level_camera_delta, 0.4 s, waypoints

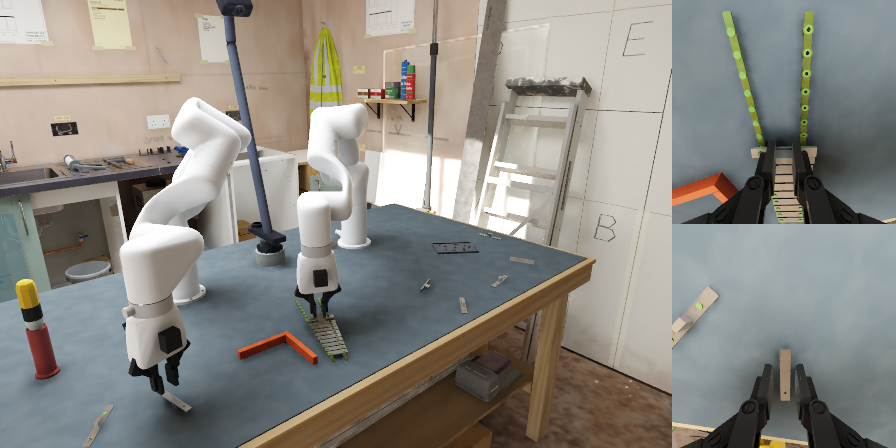R -348 553 750, 0 100 0, 60 0 80, 24. L -57 568 1049, 0 100 0, 98 0 21, 17. Camera 613, -1 31 95, 100 2 0

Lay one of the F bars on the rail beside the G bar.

R500500500500500500500 L500506500500500500492
